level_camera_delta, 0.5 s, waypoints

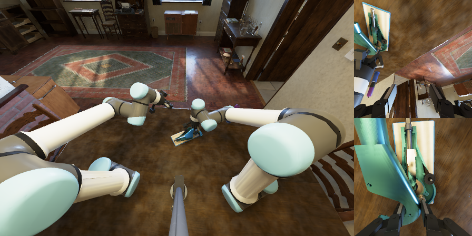R 133 779 497, 3 100 2, -38 -1 93, 32. L -63 558 562, 40 77 50, -71 -9 70, 65. Camera 857, 0 79 61, 100 0 0

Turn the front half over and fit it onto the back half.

R497502498512498479490 L500500500
